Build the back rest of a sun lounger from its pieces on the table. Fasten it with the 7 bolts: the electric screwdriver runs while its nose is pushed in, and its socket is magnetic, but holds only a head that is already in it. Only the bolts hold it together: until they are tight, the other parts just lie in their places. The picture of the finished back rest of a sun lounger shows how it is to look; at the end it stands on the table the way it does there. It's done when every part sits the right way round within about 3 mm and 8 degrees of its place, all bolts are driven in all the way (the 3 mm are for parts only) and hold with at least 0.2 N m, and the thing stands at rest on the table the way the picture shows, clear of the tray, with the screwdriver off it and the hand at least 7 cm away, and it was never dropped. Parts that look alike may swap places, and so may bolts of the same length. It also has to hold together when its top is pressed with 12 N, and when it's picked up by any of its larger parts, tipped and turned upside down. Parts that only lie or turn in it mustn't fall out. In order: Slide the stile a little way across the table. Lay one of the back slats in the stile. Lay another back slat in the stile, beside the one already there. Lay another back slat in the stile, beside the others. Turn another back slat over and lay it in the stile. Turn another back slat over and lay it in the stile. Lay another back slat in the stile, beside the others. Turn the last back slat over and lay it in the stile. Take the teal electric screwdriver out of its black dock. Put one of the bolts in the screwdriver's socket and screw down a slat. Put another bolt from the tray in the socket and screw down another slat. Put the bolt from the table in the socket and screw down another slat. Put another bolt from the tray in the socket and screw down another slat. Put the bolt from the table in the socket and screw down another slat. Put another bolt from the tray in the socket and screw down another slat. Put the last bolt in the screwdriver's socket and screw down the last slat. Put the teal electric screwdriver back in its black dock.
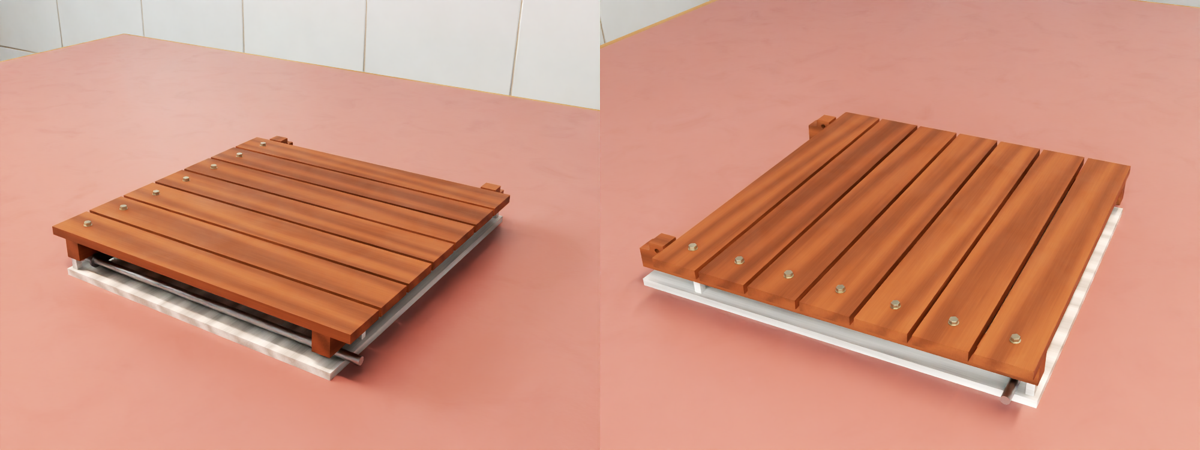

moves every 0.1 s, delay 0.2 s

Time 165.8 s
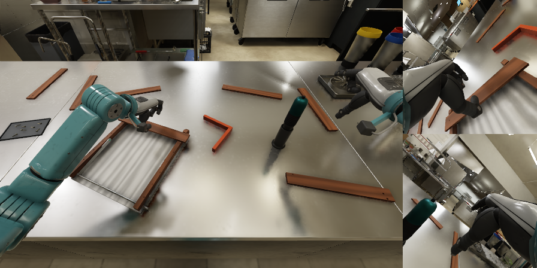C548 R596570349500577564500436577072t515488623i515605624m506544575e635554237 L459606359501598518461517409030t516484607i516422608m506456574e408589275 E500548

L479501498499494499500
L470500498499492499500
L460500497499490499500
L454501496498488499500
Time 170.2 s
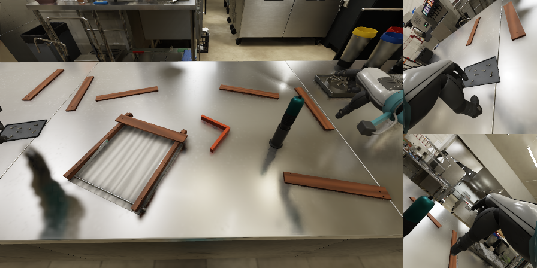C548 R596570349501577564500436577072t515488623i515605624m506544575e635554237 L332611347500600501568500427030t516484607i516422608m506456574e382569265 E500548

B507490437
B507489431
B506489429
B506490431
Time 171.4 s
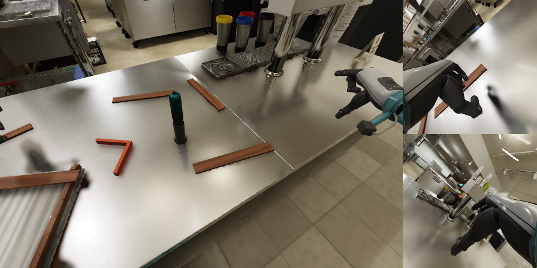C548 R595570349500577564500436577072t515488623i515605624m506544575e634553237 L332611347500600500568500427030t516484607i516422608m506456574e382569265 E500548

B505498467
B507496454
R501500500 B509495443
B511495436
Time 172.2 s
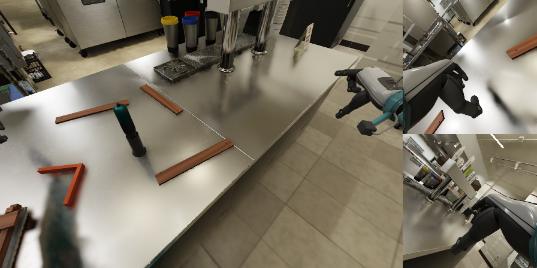C548 R596570349500577564500436577072t515488623i515605624m506544575e635553237 L332611347500600500568500427030t516484607i516422608m506456574e382569265 E500548

B509496442
B507496452
B506497463
B504498477
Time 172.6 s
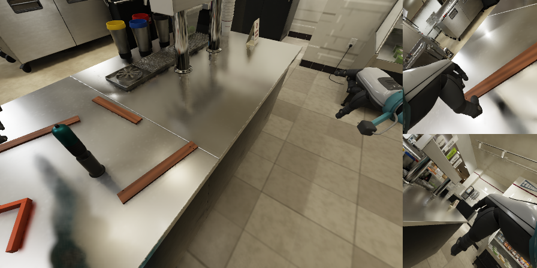C548 R596570349500577564500436577072t515488623i515605624m506544575e635553237 L332611347500600500568500427030t516484607i516422608m506456574e382569265 E500548

B501499491
hold
hold
hold
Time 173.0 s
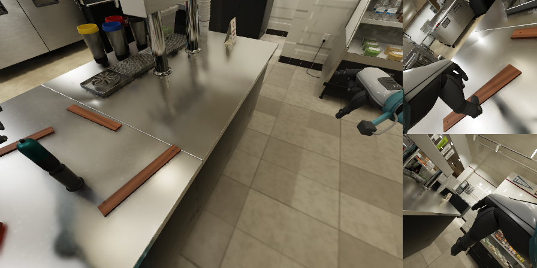C548 R596570349500577564500436577072t515488623i515605624m506544575e634553237 L332611347500600500568500427030t516484607i516422608m506456574e382569265 E500548

hold
hold
hold
hold
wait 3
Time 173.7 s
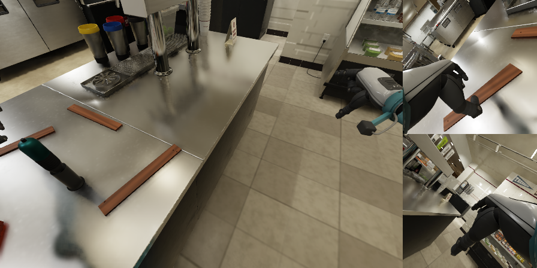C548 R596570349500577564500436577072t515488623i515605624m506544575e635553237 L332611347500600500568500427030t516484607i516422608m506456574e382569265 E500548

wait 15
L500502500
L499506499
L498513498
L496519496
L496523495
L496522496500499501500
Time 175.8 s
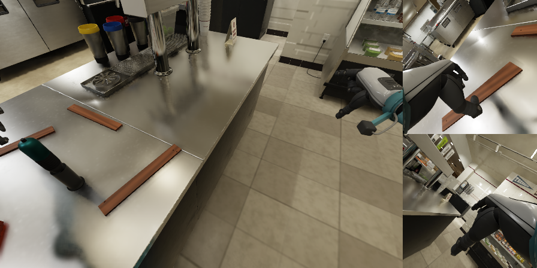C548 R596570349500577564500436577072t515488623i515605624m506544575e635553237 L331613346500600500568500427030t516484607i516422608m506456574e382570265 E500548

L497518498
L498515499
L499510500
L500505500
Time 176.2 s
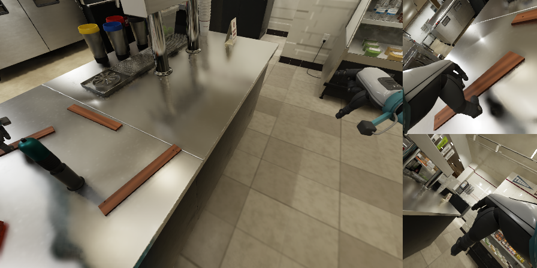C548 R596570349500577564500436577072t515488623i515605624m506544575e635553237 L330622345499600500569501428030t516484607i516422608m506456574e383572264 E500548

L500502500
L500501500
hold
hold
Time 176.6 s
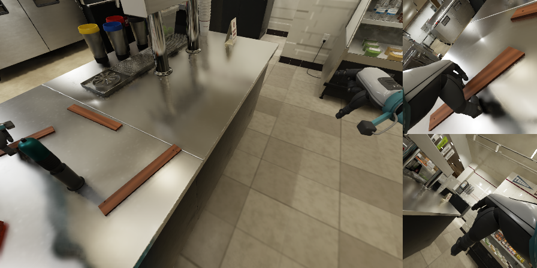C548 R596570349501577564500436577072t515488623i515605624m506544575e635553237 L330625345499600500569501428030t516484607i516422608m506456574e384572265 E500548

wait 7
L500501500
L500502500
hold
L500501500
L500501500
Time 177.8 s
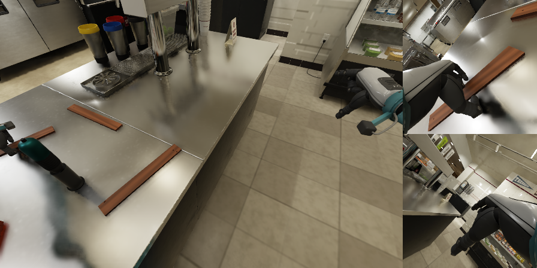C548 R596570349500577564500436577072t515488623i515605624m506544575e635553237 L330626345499600500569501428030t516484607i516422608m506456574e384573265 E500548

L500502500
hold
L500503500
hold
Lt499499499i500502500
Lt500496499i500505500
Lt500495500
Lt501495500i501505500
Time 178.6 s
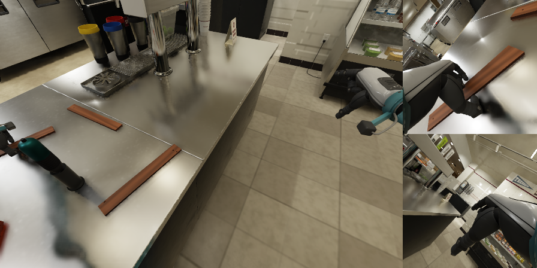C548 R596570349500577564500436577072t515488623i515605624m506544575e634554237 L329626345499600500569501428030t516484607i516422608m506456574e384572266 E500548

Li501505500
Lt500502500i501505500
Li500501500
L501503500t500498499i500503499m500500499
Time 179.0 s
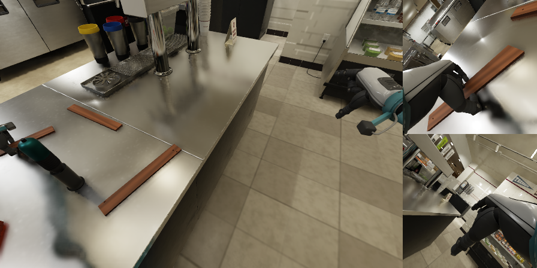C548 R596570349500577564500436577072t515488623i515605624m506544575e634554237 L329626345499600501569501428022t516479607i517428608m506456574e384573265 E500548

Lt501493499i501506498m500500497
Lt501490498i501509497
Lm500500497
Lt501490498i502510497m500500497
Lm500500497
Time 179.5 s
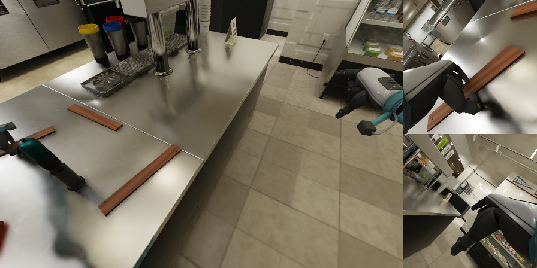C548 R596570349500577564500436577072t515488623i515605624m506544575e634553237 L330626345499600501569501428020t516479606i517430607m506456572e384573266 E500548

Lm500500497e505504503
Lm500500497
L500503500m500500497
Lm500500497
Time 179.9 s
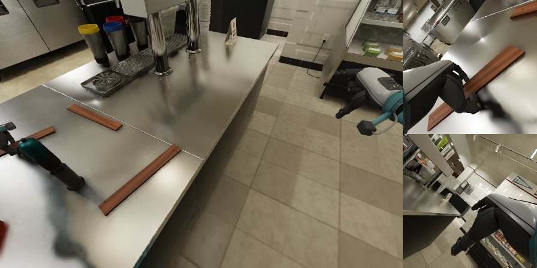C548 R596570349500577564500436577072t515488623i515605624m506544575e634554237 L330626345499600500569501428020t517478607i518430607m506456568e385573266 E500548

Lm500500497
Lm500499498
hold
Lm500499499
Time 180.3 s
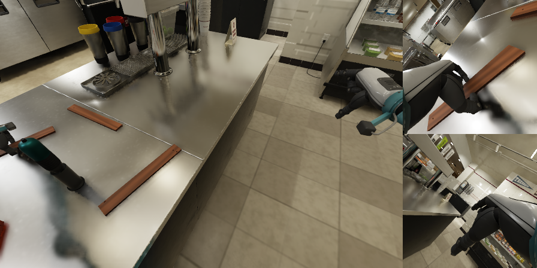C548 R596570349500577564500436577072t515488623i515605624m506544575e634554238 L329626345499600500569501428020t517478607i518430607m506456564e385574266 E500548

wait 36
L500502500
L500499500
L500494500
L500487499
L500481496
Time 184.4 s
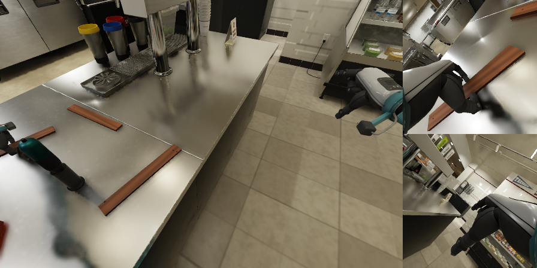C548 R596570349500577564500436577072t515488623i515605624m506544575e635554237 L330626345499600500569501428021t517478607i518430608m506455563e386574266 E500548

L500478490
L501480481501500500500
L502484470501501500500
L504490458501501500500
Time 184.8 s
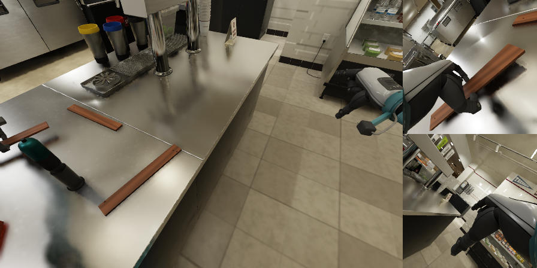C548 R596570349500577564500436577072t515488623i515605624m506544575e635554237 L330618342499600501569501428021t517478607i518430608m506455563e383574262 E500548

L505493451501501501500
L506494449501501501500
L507493450501501500500t500490496e498509447
L507494451501501500500
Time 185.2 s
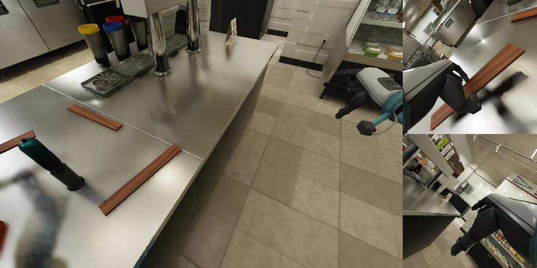C548 R596570349500577564500436577072t515488623i515605624m506544575e635554237 L332614324497600503568504427020t517478607i518430608m506455563e376577241 E500548

L506496451501501501500
L505496450i501511496
L505497449500501501500
L505497450500501501500
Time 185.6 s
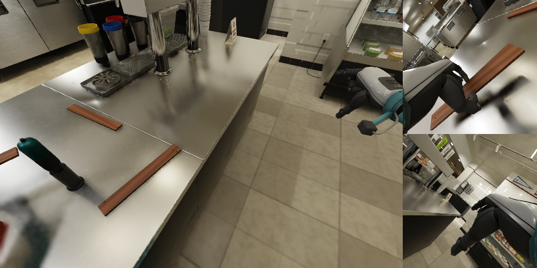C548 R596570349500577564500436577072t515488623i515605624m506544575e635553237 L335611303496600505566507426020t517478607i518430608m506455563e378582220 E500548

L505497451501501501500
L504496450
L503496448501501500500
L504497447501501500500
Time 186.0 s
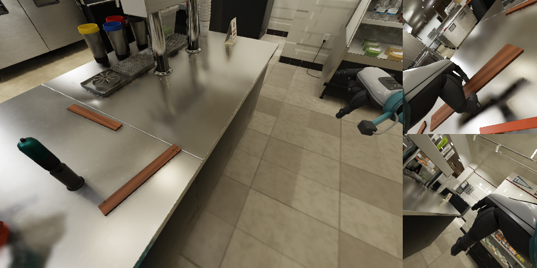C548 R596570349500577564500436577072t515488623i515605624m506544575e635553237 L337609285494600507565509425020t517478607i517430608m506455563e386587203 E500548

L505497447501501501500
L505497448
L505497448501500501500
L506496449501501501500
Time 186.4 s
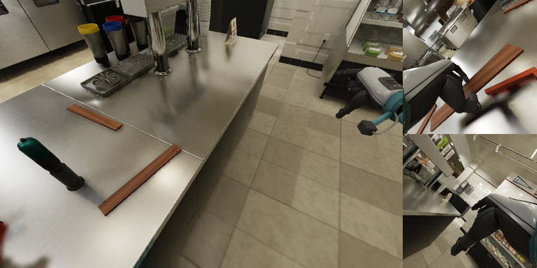C548 R596570349500577564500436577072t515488623i515605624m506544575e635553237 L339607261493599509564512424020t517478607i517430608m506455563e398589188 E500548

L506496449501501501500
L505496448501501501500
L505497448501501501500
L506497449501501501500
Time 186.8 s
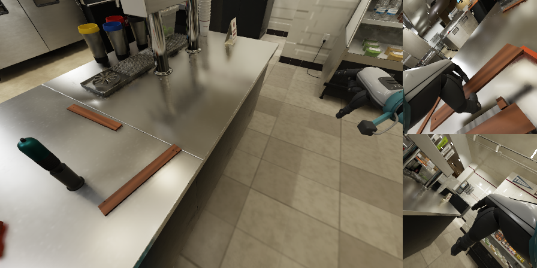C548 R596570349500577564500436577072t515488623i515605624m506544575e635553237 L341606239491599511563514423020t517478607i517430608m506455563e411587175 E500548

L506497450
L505497455501501500500
L503497462501501501500
L502498473
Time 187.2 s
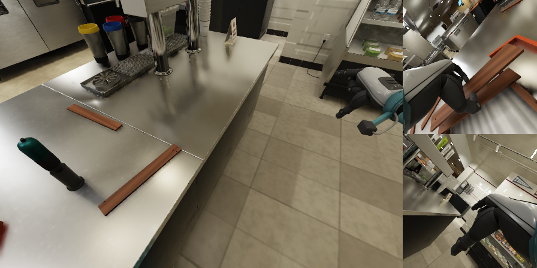C548 R596570349500577564500436577072t515488623i515605624m506544575e635553237 L344604218490599513561516423020t517478607i517430608m506455563e423584167 E500548

L502498483
hold
L501500498
hold
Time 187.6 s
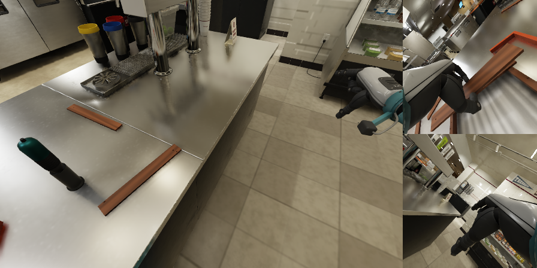C548 R596570349500577564500436577072t515488623i515605624m506544575e635553237 L345603207489598514560518422020t517478607i517430608m506455563e428582165 E500548

L500500500
hold
hold
hold
hold
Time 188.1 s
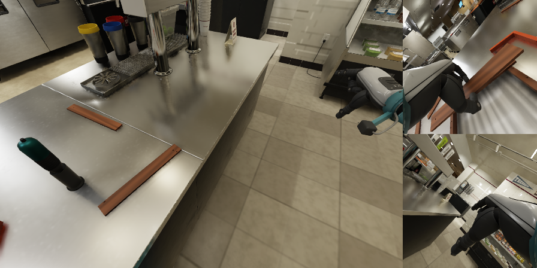C548 R596570349501577564500436577072t515488623i515605624m506544575e635553237 L345603207489598514561518422020t517478607i517430608m506455563e428581164 E500548

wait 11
Lt499491497
hold
hold
R500499500 L500499500
R500494499e499502499 L500495500501500500500e500494497
R500486499e496502498 L500488500e500484493
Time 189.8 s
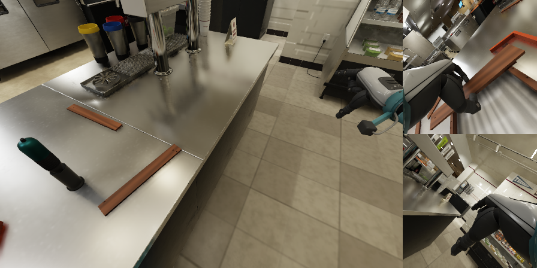C548 R596570349501577564500436577072t515488623i515605624m506544575e635553237 L345603207489598514561518422020t516478607i517430608m506455563e428581164 E500548

R500479499501500500500e494499498 L500481500e500474490
R500474499e493495498 L500475499e499468488
R500472499e492492499 L500471500e498465487
R500469500e491489500 L500469501e498464488
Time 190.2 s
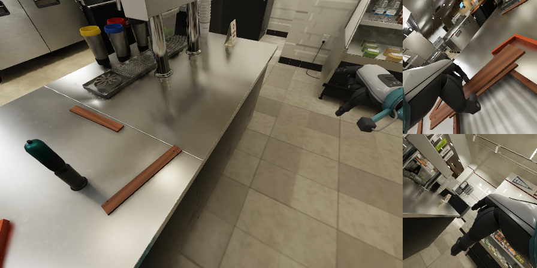C548 R596569351500576565500435576072t515488623i515605624m506544575e633558239 L345603210489598515561518423020t516478607i517430608m506455563e428580164 E500548

R500470501e489487500 L500470500e498465489
R500475501e488488500 L500473500e498468491
R500482501499500500500e488492499 L500478501e499473493
R500489501e488497499 L500486501e499479495
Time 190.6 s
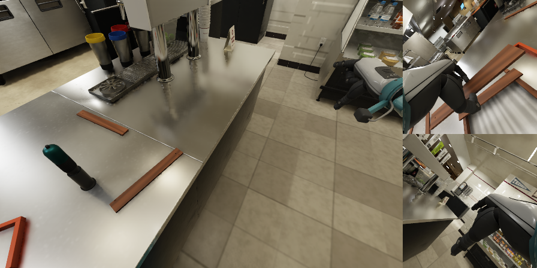C548 R595566355500576565500435576072t515488623i515605624m506544575e631564244 L345601214489598515561518423020t516478607i517430608m506455563e427576163 E500548

R500496501e490503500
hold
L500500500
hold
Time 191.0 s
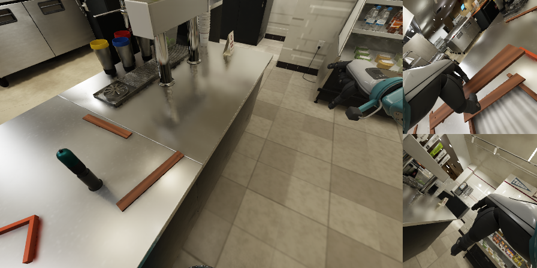C548 R596570359500577564500436577072t515488623i515605624m506544575e627572248 L345604218489598515561518423020t516478607i517430608m506455563e427576164 E500548

hold
hold
hold
L500500500499500500500
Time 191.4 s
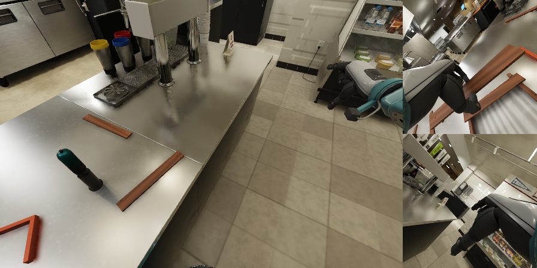C548 R596571359500577564500436577072t515488623i515605624m506544575e627573248 L345604218489598515561518423020t516478607i517430608m506455563e427576164 E500548

R500500500 Lt501491497
hold
hold
L500500500
